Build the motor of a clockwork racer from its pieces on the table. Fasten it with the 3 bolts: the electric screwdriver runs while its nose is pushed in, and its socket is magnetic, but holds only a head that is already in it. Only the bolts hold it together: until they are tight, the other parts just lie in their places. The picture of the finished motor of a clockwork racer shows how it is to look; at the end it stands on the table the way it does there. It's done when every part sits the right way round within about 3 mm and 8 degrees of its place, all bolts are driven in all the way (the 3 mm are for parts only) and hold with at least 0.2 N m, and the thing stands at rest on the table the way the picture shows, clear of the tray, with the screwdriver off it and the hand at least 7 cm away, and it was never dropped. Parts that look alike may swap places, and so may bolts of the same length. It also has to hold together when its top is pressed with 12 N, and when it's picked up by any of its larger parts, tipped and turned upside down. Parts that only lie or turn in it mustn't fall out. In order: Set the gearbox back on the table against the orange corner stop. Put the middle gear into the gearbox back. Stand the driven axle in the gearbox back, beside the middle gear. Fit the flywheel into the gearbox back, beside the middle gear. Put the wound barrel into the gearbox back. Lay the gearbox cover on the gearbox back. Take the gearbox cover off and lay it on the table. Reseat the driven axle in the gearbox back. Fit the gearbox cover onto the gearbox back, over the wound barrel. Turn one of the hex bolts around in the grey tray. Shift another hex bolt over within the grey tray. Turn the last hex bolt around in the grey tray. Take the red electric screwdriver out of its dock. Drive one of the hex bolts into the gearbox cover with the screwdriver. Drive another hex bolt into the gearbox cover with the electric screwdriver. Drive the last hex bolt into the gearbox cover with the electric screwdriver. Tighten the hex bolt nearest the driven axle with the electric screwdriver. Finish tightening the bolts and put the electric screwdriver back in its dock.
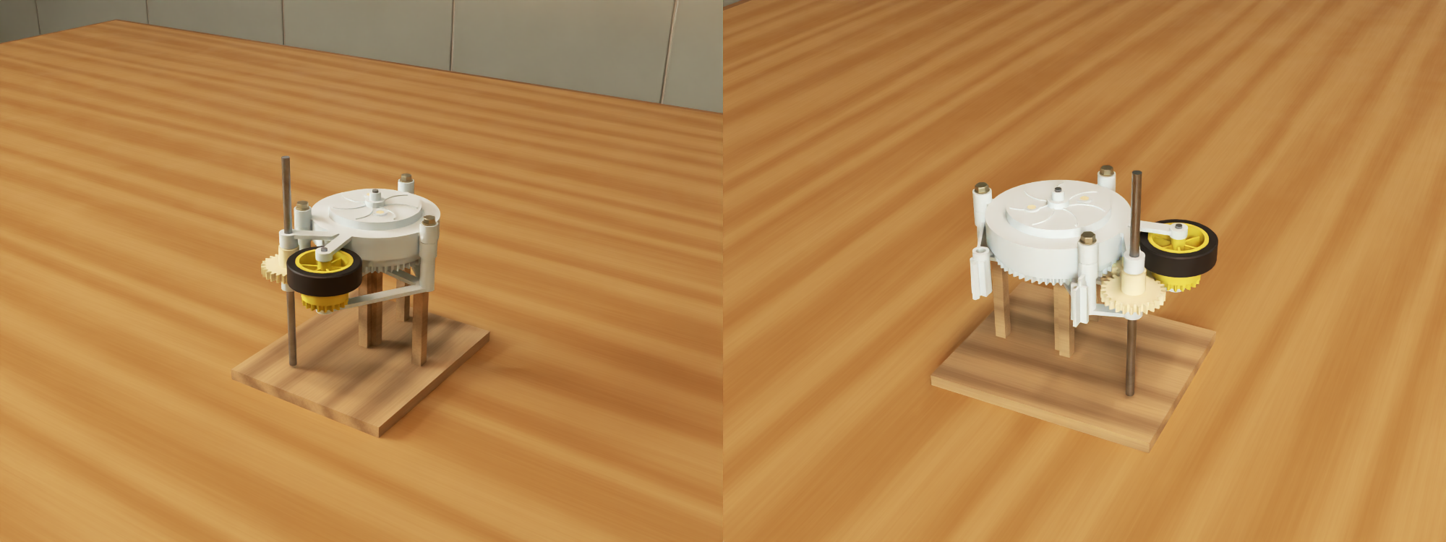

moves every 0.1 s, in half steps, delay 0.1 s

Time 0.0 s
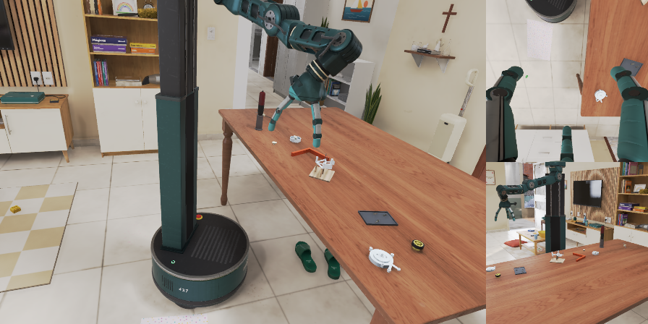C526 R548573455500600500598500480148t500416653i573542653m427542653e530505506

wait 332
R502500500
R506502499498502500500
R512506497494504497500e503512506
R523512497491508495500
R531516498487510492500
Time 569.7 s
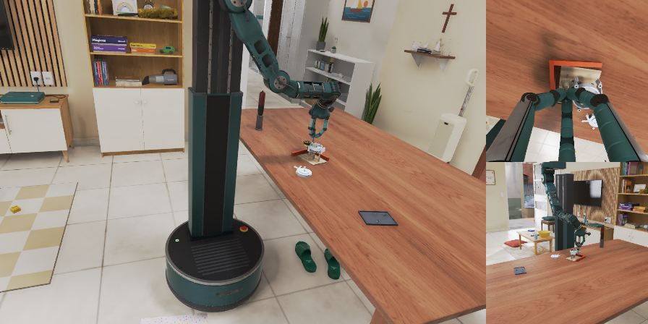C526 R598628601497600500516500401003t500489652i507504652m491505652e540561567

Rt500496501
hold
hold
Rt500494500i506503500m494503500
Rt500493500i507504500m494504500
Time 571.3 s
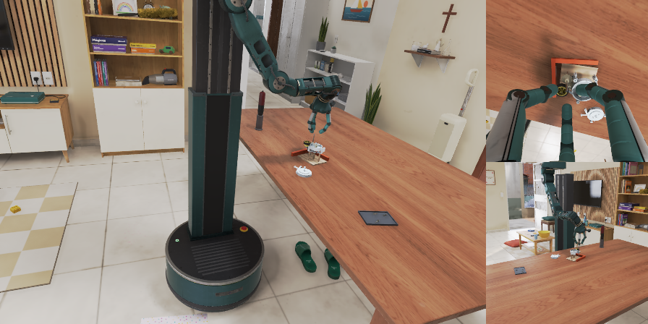C526 R598621601497600500515500401034t500474652i522513652m479512652e539561567

hold
hold
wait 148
R500498498t500498500i502501500m497502500
R497490490500506500500t500492500i507504500m492504500
R496482480500512500500t500487500i512507500m488507500
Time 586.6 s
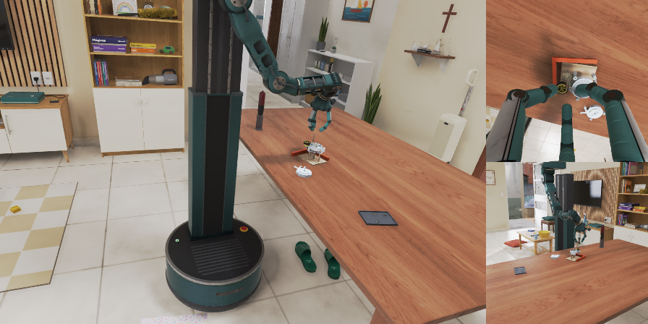C526 R598619601497600500516500401034t500474652i522513652m478513652e539561567

R491484465500518500500t500483500i515509500m485509500
R486494453498524500500t500482500i516509500m484509500
R483504442498530500500t500486500i513508500m487508500
R483508438498534500500
R481510436498534500500
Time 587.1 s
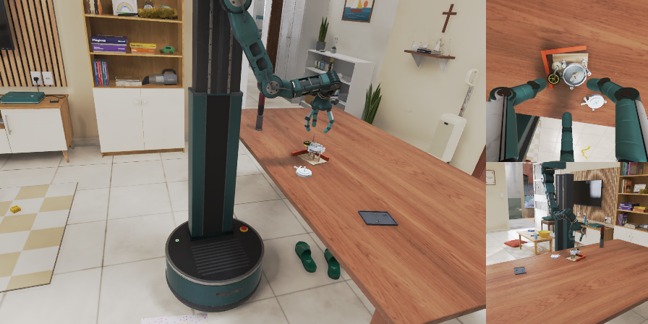C526 R596616592497600500499500400074t500454652i539522653m461523652e532566562

R479512438498534500500
R477514438498534498500
R477516440498534498500
R475520440498534500500
R475522440498534500500
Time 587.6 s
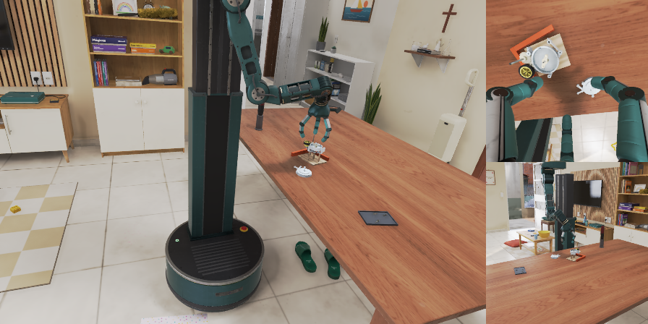C526 R590620573498600500464499407087t500448652i545526653m455526652e519571556

R477524440500534498500
R477526440500534498500
R477528444498532498500
R478530450498528498500
R483536460500522498500
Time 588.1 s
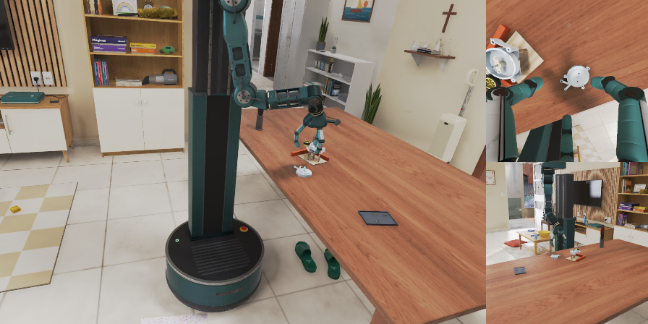C526 R583627557499600500436499423087t500448652i545526653m455526652e508574553

R488542473500516498500
R493538487
R496530498498502500500
R500516500
hold
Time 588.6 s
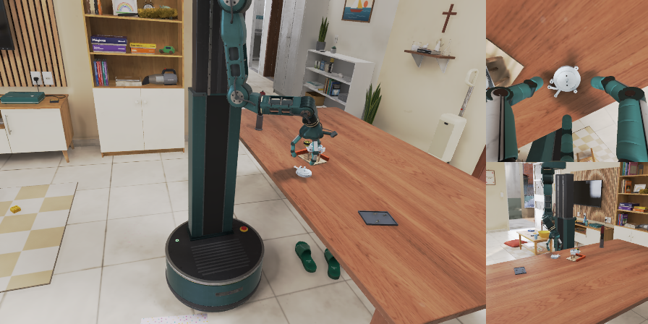C526 R581636551500600500427500432087t500448652i545526653m455526652e503575553

R500500500500500500500
hold
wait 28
R500508500
R500524500
R502536500
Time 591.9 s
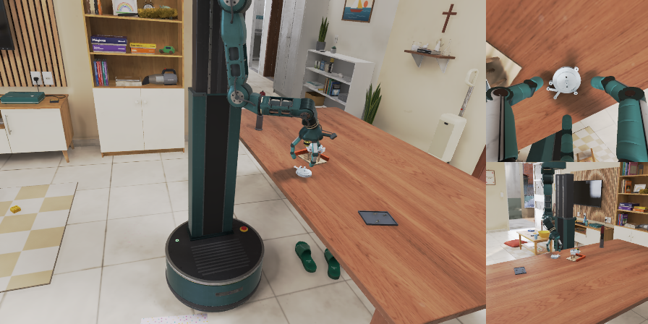C526 R581638551500600500427500432087t500448652i545526653m455526652e503575553

R502544500
R502544500
R502542500
R502536500
R500530500
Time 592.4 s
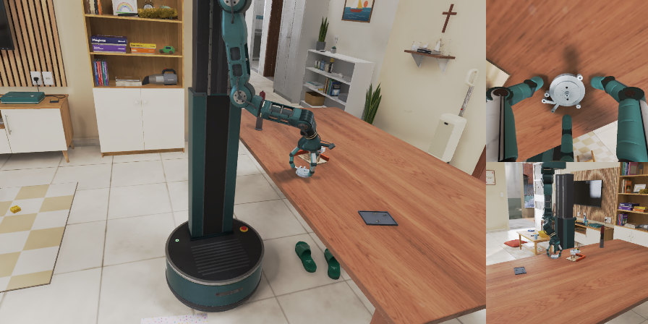C526 R581650551499600500427500432087t500448652i545526653m455526652e506575553

R498520500
R498508500
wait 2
Rt500503500i498499500m502499500
Rt500505500i496498500m504497500
Rt500505500
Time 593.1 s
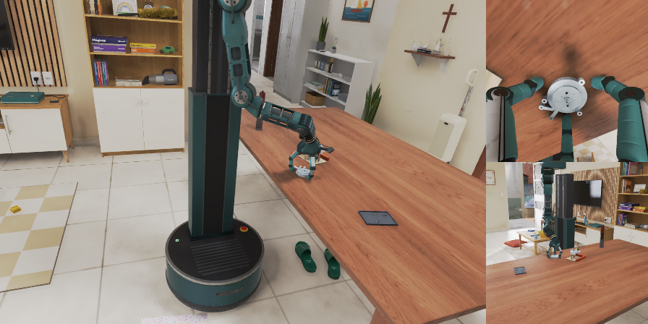C526 R581653551500600500427500432086t500449652i545526652m455526652e507574552

Rt500505500i496497500m504497500
Ri496497500m504498500
Ri497498500
Rt500508499i489494499m510494499
Rt500515497i481489496m518490496
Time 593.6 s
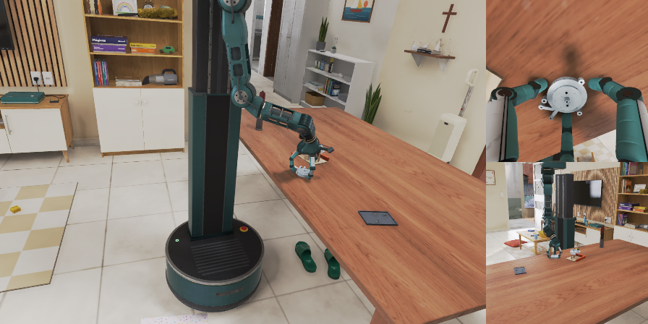C526 R581653551500600500427500432075t500455652i541524652m460523652e507574552

Rt500516497i480489495m519489495
Rt500516496i481489494m519489494
Rt500517495i480489493m520488493
hold
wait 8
R500492500
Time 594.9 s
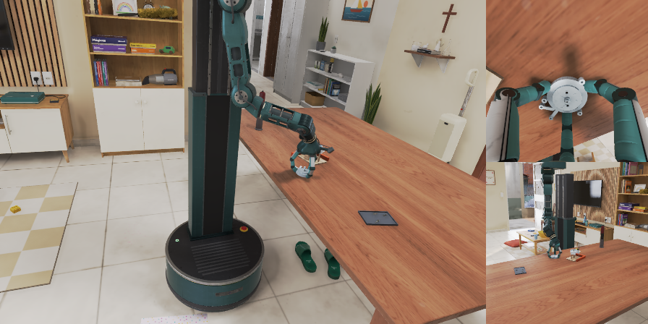C526 R581653551500600500427500432060t500462652i534519652m467519652e507574552

R500480500
R500474500
R502472502
R507464509502500502500
R517454516504500502500
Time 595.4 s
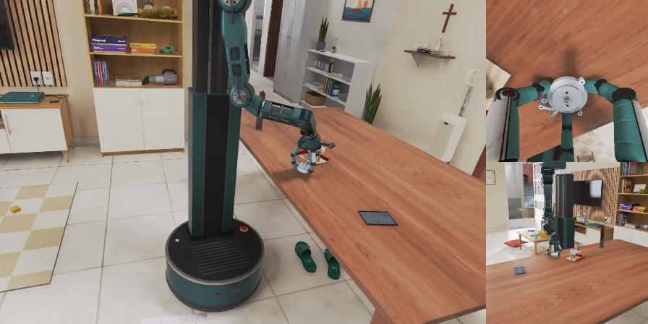C526 R581647551500600500427500432060t500462652i534519652m467519652e506575553

R528440528506500505500
R535430541507500507500
R542426552507500509500
R543430558509500509500
R542438566509500509500
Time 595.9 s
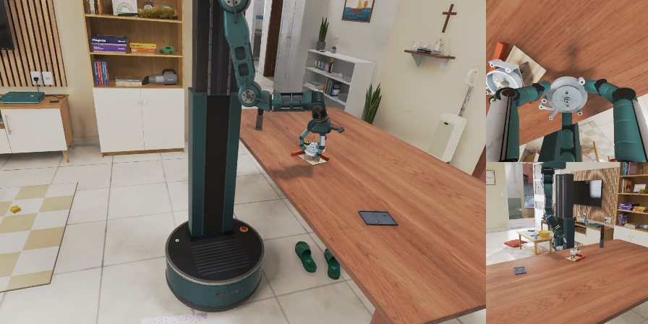C526 R590630562494600506427500432060t500462652i534519652m467519652e513573553

R540448574509500511500
R535460579509500511500
R533474581509502511500
R524500568509502509500
R514522547505500506500
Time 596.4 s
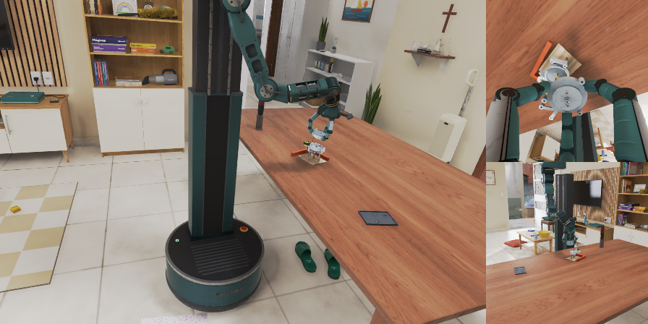C526 R600619583485598514426498432060t500462652i534519652m467519652e529568557

R506532525504500504500
R503532508
R500522500
hold
hold
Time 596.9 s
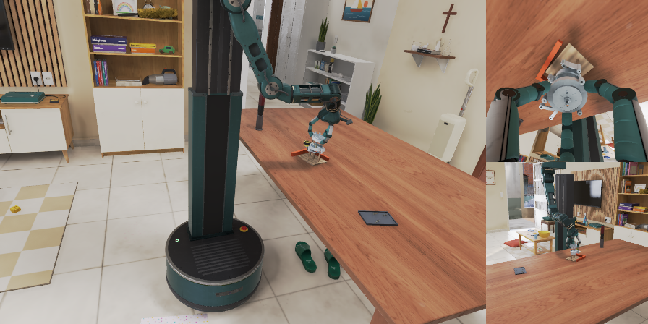C526 R601626587482597516426497432060t500462652i534519652m467519652e533566560

R500500500500500498500
hold
hold
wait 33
R498502502
R494504503
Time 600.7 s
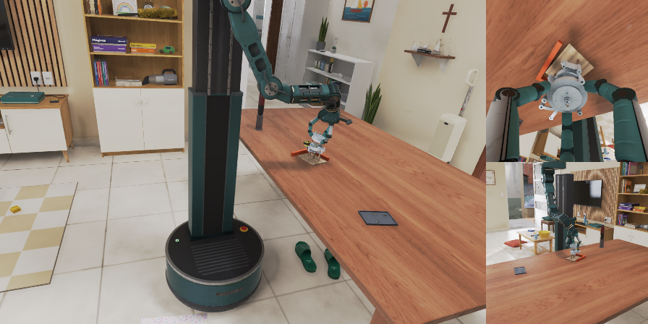C526 R601626587482597516426498432060t500462652i534519652m467519652e532566559

R494504505
R496504504
R498504502i480489494
R496502502i480489494
R498502502i480489494
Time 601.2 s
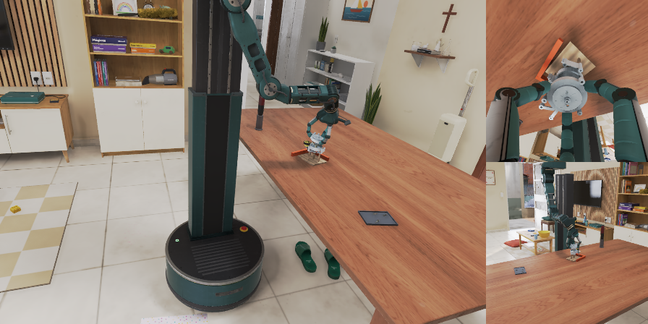C526 R600627588482597516426498432060t500462652i534519652m467519652e531566560

R498502502
R498502502
Ri480489493
R498502500i480489493
R498502502i480489493
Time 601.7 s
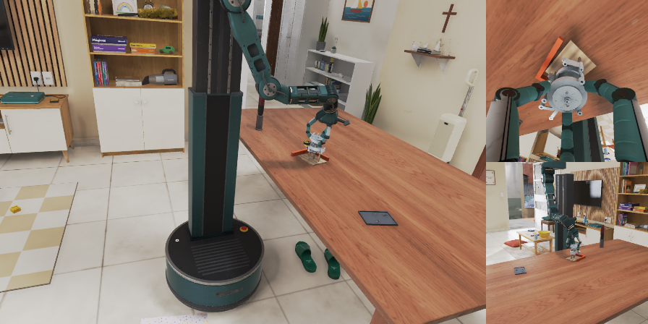C526 R599628589482597516426498432060t500462652i534519652m467519652e531567560

Ri480489493
Ri480489493
Ri480489493
Ri480489493
Ri480489493
Ri480489493
Ri480489493
Ri480489493
Ri480489493
Ri480489493
Ri480489493
Ri480489493
Ri480489493
Ri480489493
Ri480489493
Ri480489493
Ri480489493
Ri480489493
Ri480489493
Ri480489493
Ri480489493
Ri480489493
Ri480489493
Ri480489493
Ri480489493
Ri480489493
Ri480489493
Ri480489493
Ri480489493
Ri480489493
Ri480489493
Ri480489493
Ri480489493
Ri480489493
Ri480489493
Ri480489493
R500498500493500493500i480489493
R500494500485500485500i480489493
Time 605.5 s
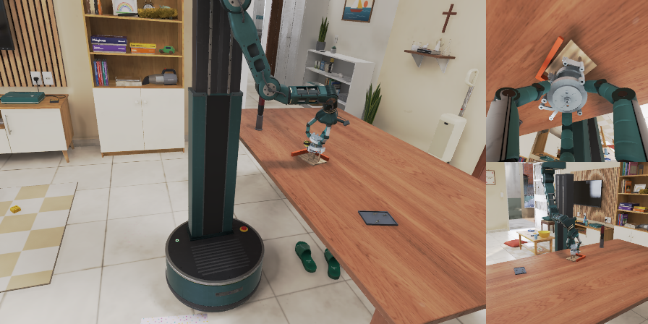C526 R599628589483597516426498432060t500462652i534519652m467519652e531567560

R498492502480500478500i480489493
R496492502478500478500i480489493
R498506502485500485500i480489493
R500524500495500494500i480489493
R500532500i480490493
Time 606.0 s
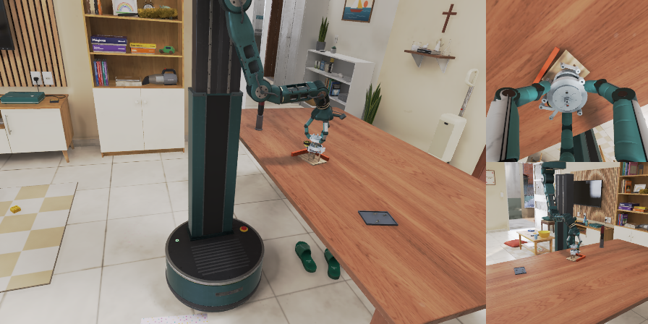C526 R599628589499600500426500433060t500462652i534519652m467519652e522570562

R500528500i480490493
R500518500i480490493
Ri480490493
Ri480490493
Ri480490493
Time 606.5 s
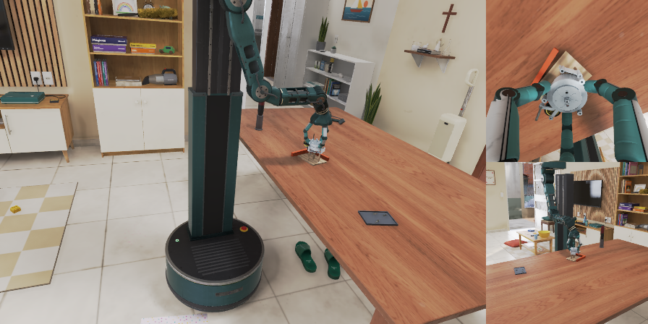C526 R599633589499600500426500432060t500462652i534519652m467519652e522570562

Ri480490493
Ri480490493
Ri480490493
Ri480490493
Ri480490493
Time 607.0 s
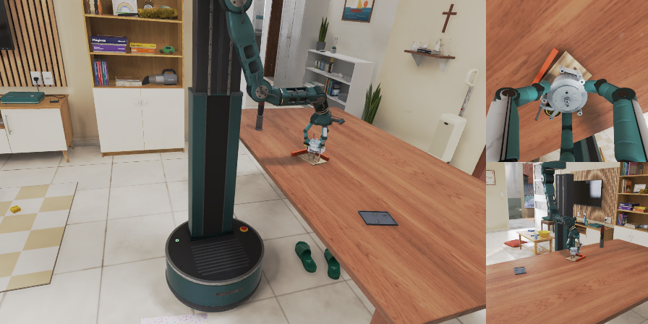C526 R599633589499600500426500432060t500462652i534519652m467519652e522570562

Ri480490493
Ri480490493
Ri480490493
Ri480490493
Ri480490493
Ri480490493
Ri480490493
Ri480490493
Ri480490493
Ri480490493
Ri480490493
Ri480490493
Ri480490493
Ri480490493
Ri480490493
Ri480490493
Ri480490493
Ri480490493
Ri480490493
Ri480490493
Ri480490493
Ri480490493
Ri480490493
Ri480490493
Ri480490493
Ri480490493
Ri480490493
Ri480490493
Ri480490493
Ri480490493
R502502500502500498500i480490493
Ri480490493
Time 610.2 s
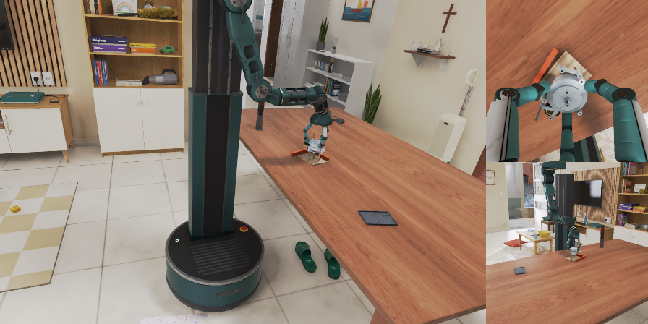C526 R599633589499600500426500432060t500462652i534519652m467519652e522570562

Ri480490493
R500502500i480490493
Ri480490493
Ri480490493
R502500498500498500500i480490493
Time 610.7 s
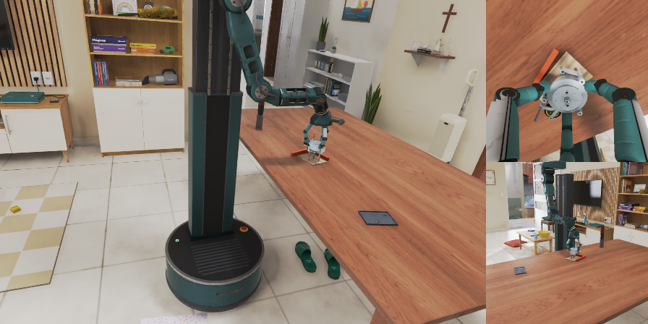C526 R599634589500600501426501432060t500462652i534519652m467519652e522570562

R502502500500500500500i480490493
R500502502500502500500i480490493
Ri480490493
R500500502500498500500i480490493
R498500500i480490493
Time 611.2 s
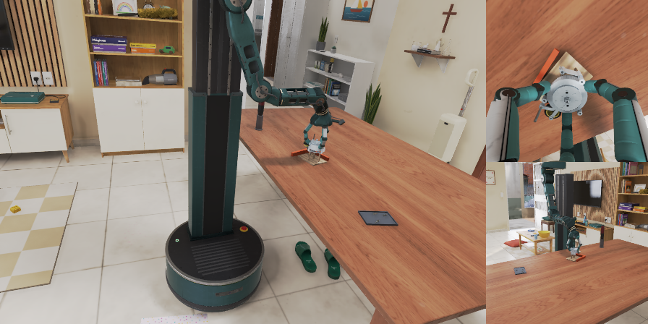C526 R600634589500600501426501433060t500462652i534519652m467519652e522570562

R498502500500500500500i480490493
Ri480490493
R500502498500502500500i480490493
Ri480490493
R500502500i480490493
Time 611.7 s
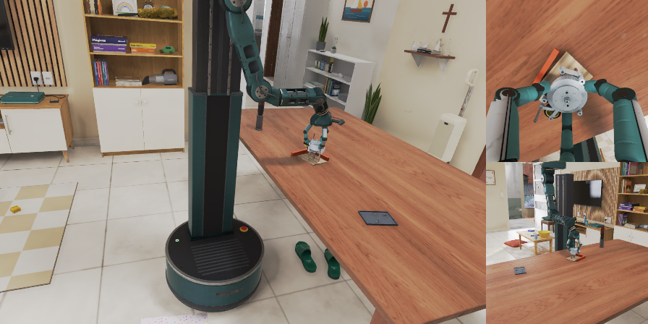C526 R600634589500600501426501433060t500462652i534519652m467519651e522570562

Ri480490493
Ri480490493
Ri480490493
Ri480490493
Ri480490493
Ri480490493
Ri480490493
Ri480490493
Ri480490493
Ri480490493
Ri480490493
Ri480490493
Ri480490493
Ri480490493
Ri480490493
Ri480490493
Ri480490493
Ri480490493
Ri480490493
Ri480490493
Ri480490493
Ri480490493
Ri480490493
Ri480490493
Ri480490493
Ri480490493
Ri480490493
Ri480490493
Ri480490493
Ri480490493
Ri480490493
Ri480490493
Ri480490493
Ri480490493
Ri479490493
Ri479490493
Ri480490493
Ri480490493
R500500500498498500500i479490493
R500498500496500498500i479490493
R500498502496500498500i480490493
Ri480490493
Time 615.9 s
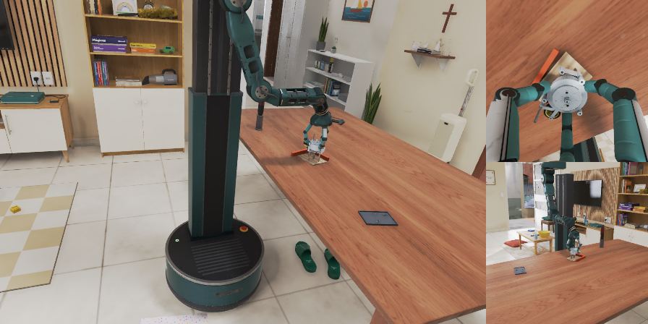C526 R600634589500600500426500432060t500462652i534519652m467519652e522570562

R500500500i479490493
Ri479490493m519488493
R500502500i479490493
R500502500500502500500i480490493
Ri480490493
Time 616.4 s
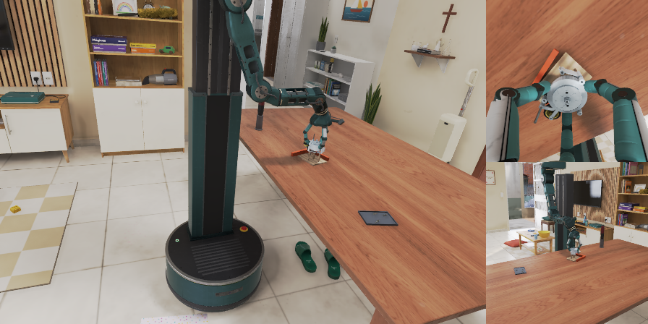C526 R599634589501600499426500432060t500462652i534519652m467519652e522570562

R500500500500498500500i480490493
Ri479490493
Ri479490493
R500502500500502500500i479490493
Ri480490493
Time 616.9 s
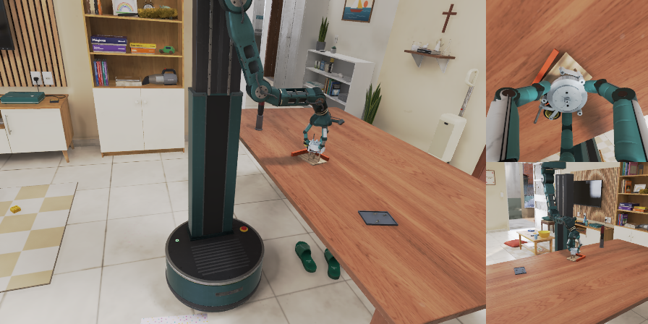C526 R600634589501600499427500432060t500462652i534519652m467519652e522570562

Ri479491493
Ri479490493
Ri479491493
Ri479491493
Ri479491493
Ri479491493
Ri479491493
Ri479491493
Ri479491493
Ri479491493
Ri479491493
Ri479491493
Ri479491493
Ri479491493
Ri479491493
Ri479491493
Ri479491493
Ri479491493
Ri479491493
Ri479491493
Ri479491493
Ri479491493
Ri479491493
Ri479491493
Ri479491493
Ri479491493
Ri479491493
Ri479491493
Ri479491493
Ri479491493
Ri479491493
Ri479491493
Ri479491493
Ri479491493
Ri479491493
Ri479491493
Ri479491493
Ri479491493
Ri479491493
Ri479491493
R500500500502500502500i479491493
R500498500i479491493
Ri479491493
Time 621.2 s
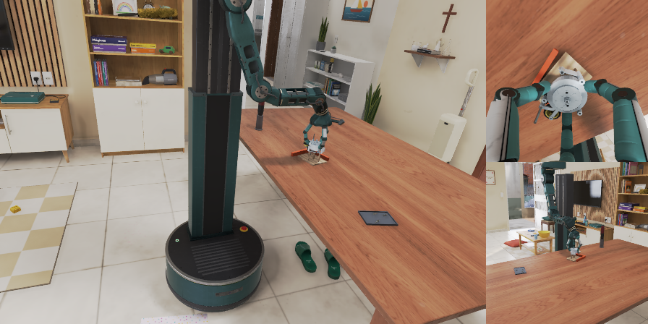C526 R599634589500600500426500433060t500462652i534519652m467519652e522570562

R500500500i479491493
Ri479491493
Ri479491493
R502500500i479491493
R502502502i479491493
R500502502i479491493
Ri479491493
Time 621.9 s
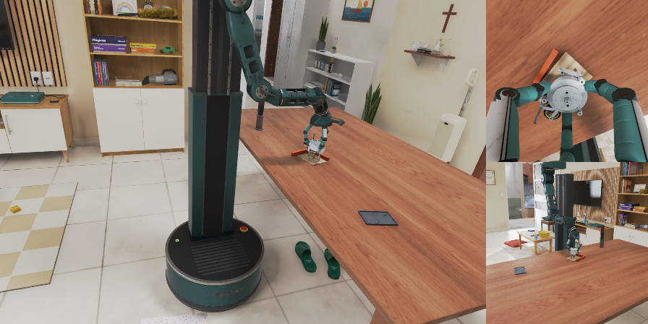C526 R600635589500600500426500433060t500462652i534519652m467519652e523570562

R498500500i479491493
R498500498i479491493
R500502498i479491493
Ri479491493
R502500500i479491493
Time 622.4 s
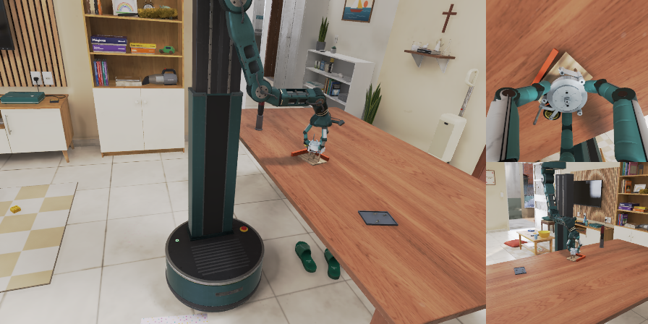C526 R599635589500600500426500433060t500462652i534519652m467519652e522570562

R500500502i479491493
Ri479491493
Ri479491493
Ri479491493
Ri479491493
Ri479491493
Ri479491493
Ri479491493
Ri479491493
Ri479491493
Ri479491493
Ri479491493
Ri479491493
Ri479491493
Ri479491493
Ri479491493
Ri479491493
Ri479491493
Ri479491493
Ri479491493
Ri479491493
Ri479491493
Ri479491493
Ri479491493
Ri479491493
Ri479491493m519488494
Ri479491493m519488494
Ri479491493
Ri479491493m519488493
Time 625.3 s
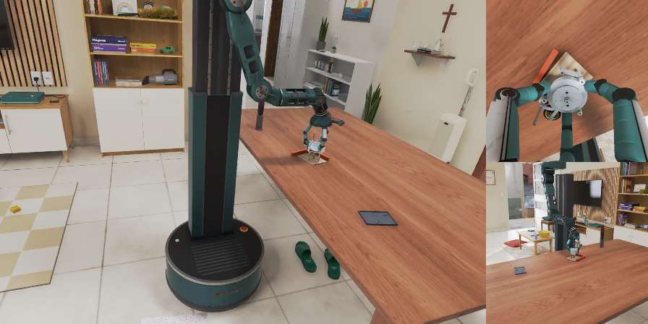C526 R599635589500600500426500433060t500462652i534519652m467519652e522570562

Ri479491493m519488493
Ri479491493m519488493
Ri479491493m519488493
Ri479491493m519488493
Ri479491493m519488493
Ri479491493m519488493
Ri479491493m519488493
Ri479491493m519488493
Ri479491493m519488493
Ri479491493m519488493
Ri479491493m519488493
Ri479492493m519488493
Ri479492493m519488493
R500502500502500500500i479492493m519488493
Ri479492493m519488493
Ri479492493m519488493
R500502500500502500500i479492493m519488493
Ri479492493m519488493
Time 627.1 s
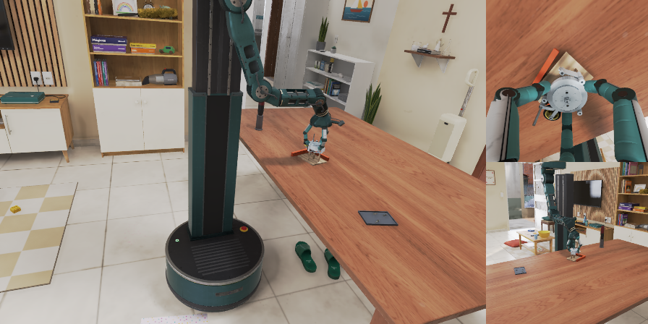C526 R599635589500600501426501433060t500462652i534519652m467519652e522570562

R500500502500498500500i479492493m519488493
R500500500i479492493m519488493
Ri479492493m519488493
R500502500500502500500i479492493m519488493
Ri479492493m519488493
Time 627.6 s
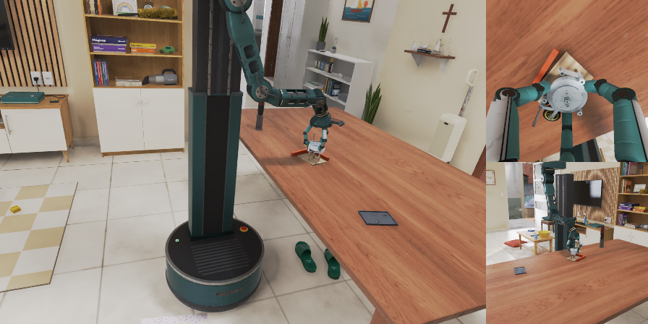C526 R600636589500600501426501433060t500462652i534519652m467519652e523570562

Ri479492493m519488493
R500502500i479492493m519488493
Ri479492493m519488493
Ri479492493m519488493
Ri479492493m519488493
Ri479492493m519488493
Ri479492493m519488493
Ri479492493m519488493
Ri479492493m519488493
Ri479492493m519488493
Ri479492493m519488493
Ri479492493m519488493
Ri479492493m519488493
Ri479492493m519488493
Ri479492493m519488493
Ri479492493m519488493
Ri479492493m519488493
Ri479492493m519488493
Ri479492493m519488493
Ri479492493m519488493
Ri479492493m519488493
Ri479492493m519488493
Ri479492493m519488493
Ri479492493m519488493
Ri479492493m519488493
Ri479492493m519488493
Ri479492493m519488493
Ri479492493m519488493
Ri479492493m519488493
Ri479492493m519488493
Ri479492493m519488493
Ri479492493m519488493
Ri479492493m519488493
Ri479492493m519488493
Ri479492493m519488493
Ri479492493m519488493
Ri479492493m519488493
Ri479492493m519488493
Ri479492493m519488493
Ri479492493m519488493
Ri479492493m519488493
Ri479492493m519488493
Ri479492493m519488493
Ri479492493m519488493
Ri479492493m519488493
Ri479492493m519488493
Ri479492493m519488493
Ri479492493m519488493
Ri479492493m519488493
Ri479492493m519488493
Ri479492493m519488493
Ri479492493m519488493
Ri479492493m519488493
Ri479492493m519488493
Ri479492493m519488493
R500502500498500500500i479492493m519488493
Ri479492493m519488493
R500504502i479492494m519488493
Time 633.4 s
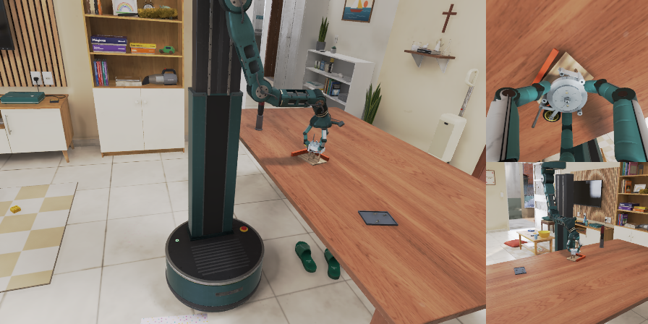C526 R599636589500600501426500433060t500462652i534519652m467519652e523570562

Ri479492493m519488493
Ri479492493m519488493
Ri479492493m519488493
Ri479492493m519488493
Ri479492493m519488493
Ri479492493m519488493
Ri479492493m519488493
Ri479492493m519488493
Ri479492493m519488493
Ri479492493m519488493
Ri479492493m519488493
Ri479492493m519488493
Ri479492494m520488493
Ri479492494
Ri479492493
Ri479492493
Ri479492493
Ri479492494
Ri479492494
Ri479492493
Ri479492493
Ri479492493
Ri479492494
Ri479492494
Ri479492493
Ri479492493
Ri479492493
Ri479492494
Ri479492494
Ri479492494
Ri479492493
Ri478492493
Ri478492494
Ri479493494
Ri479493494
Ri478492493
Ri478492493
Ri478492493
Ri478493494
Ri478493494
Ri478493494
Ri478493493
Ri478493493
Ri478493494
Ri478493494
Ri478493494
Ri478493494
Ri478493494
Ri478493493
Ri478493493
Ri478493494
Ri478493494
Ri478493494
Ri478493494
Ri478493494
Ri478493494
Ri478493494
Ri478493494
Ri478493494
Ri478493494
Ri478493494
Ri478493494
Ri478493494
Ri478493494
Ri478493494
Ri478493494
Ri478493494
Ri478493494
Ri478493494
Ri478493494
Ri478493494
Ri478493494
R500502500500498500500i478493494
R500502502500496500500i478493494
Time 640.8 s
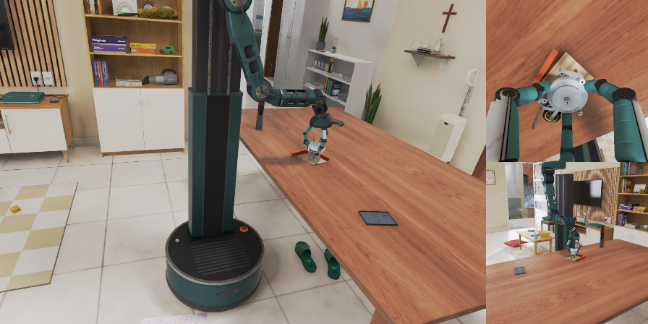C526 R599636589500600500426500433060t500462652i534520652m467519652e523570562

R500502504500496500500i478493494
R498500504500496500500i478493494
R497502506500496500500i478493493
R498502504500494500500i478493493
R498500504i478493493
